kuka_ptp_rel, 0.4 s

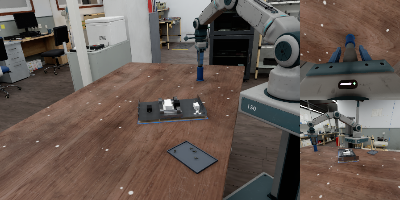R joints 106 59 1 59 -1 63 -74, -117 -649 128, 0 0 -100, -51 -86 0, 57. Torso joints 523. Base. Camera 864 394 497, -45 -80 -40, -85 52 -7

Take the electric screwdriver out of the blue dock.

PTP_REL {A1 0.01, A2 0.99, A3 -0.03, A4 -0.09, A5 0.01, A6 -0.88, A7 -0.03}
